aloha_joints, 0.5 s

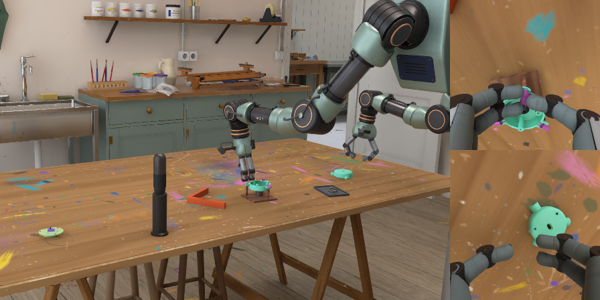R joints 20 3 80 7 -93 -34, 552 -238 70, 11 7 -99, 82 56 13, 26, tips 0 -22 130, 12 21 131, -12 21 130. L joints 30 10 61 16 -97 152, 552 297 59, -8 -13 -99, 91 -40 -2, 3, tips 0 10 130, 12 -9 131, -12 -9 131. Torso joints 781. Base. Camera -901 1419 553, 80 -57 -21, -57 -82 3
[0.528, 0.181, 1.064, 0.281, -1.691, 2.649, 0.02, 0.000, 0.010, 0.130, 0.012, -0.009, 0.131, -0.012, -0.009, 0.131, 0.348, 0.044, 1.395, 0.119, -1.630, -0.594, 0.20, 0.000, -0.022, 0.130, 0.012, 0.021, 0.131, -0.012, 0.021, 0.130, 0.781, 0.000, 0.000, 0.000]

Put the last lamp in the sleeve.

[0.544, 0.164, 1.012, 0.238, -1.671, 2.659, 0.00, 0.000, 0.006, 0.127, 0.012, -0.005, 0.128, -0.012, -0.006, 0.129, 0.348, 0.044, 1.396, 0.120, -1.630, -0.594, 0.21, 0.000, -0.022, 0.130, 0.012, 0.021, 0.131, -0.012, 0.021, 0.130, 0.781, 0.000, 0.000, 0.000]
